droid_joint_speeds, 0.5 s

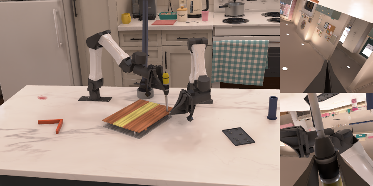R joints 65 8 123 -30 91 0, 283 163 929, 44 88 -17, -90 44 0, 32. L joints -10 13 134 -47 25 3, 481 218 882, 57 -82 -7, 79 58 -21, 1. Camera 2036 417 1634, -90 -20 -38, -19 98 -6

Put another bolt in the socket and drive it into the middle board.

[0.01, -0.01, 0.00, 0.00, 0.02, 0.00, 0.64, 0.00, 0.00, 0.00, 0.00, 0.00, 0.00, 1.00]
